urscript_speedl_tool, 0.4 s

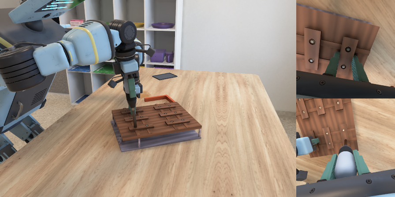R -62 310 825, 9 99 11, 32 7 -94, 36. L -72 457 991, 0 100 0, -29 0 96, 29. Base. Camera 1286, 0 38 93, 100 1 0

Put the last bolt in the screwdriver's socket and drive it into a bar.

speedl(in_tool([0.000, 0.000, 0.000, 0.00, 0.00, 0.00]), a=5) # right
rq_move(255) # right
speedl(in_tool([0.000, 0.000, 0.000, 0.00, 0.00, 0.00]), a=5) # left
rq_move(255) # left
set_base([0.000, 0.000, 0.000])
